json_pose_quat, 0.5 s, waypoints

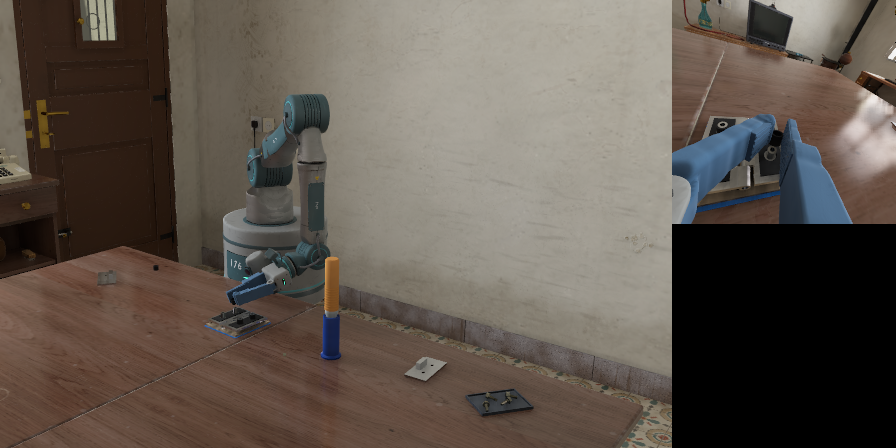R 465 251 821, 86 -39 -32, -41 -91 1, 13. Base. Camera 1737 1486 1505, -78 -56 -27, -59 81 1
{"arm": {"position": [0.465, 0.251, 0.821], "rotation": [0.127, 0.796, -0.168, 0.567], "gripper": 0.013}, "base": [0.000, 0.000, 0.000]}

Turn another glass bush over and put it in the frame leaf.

{"arm": {"position": [0.466, 0.250, 0.811], "rotation": [0.130, 0.796, -0.171, 0.566], "gripper": 0.006}}
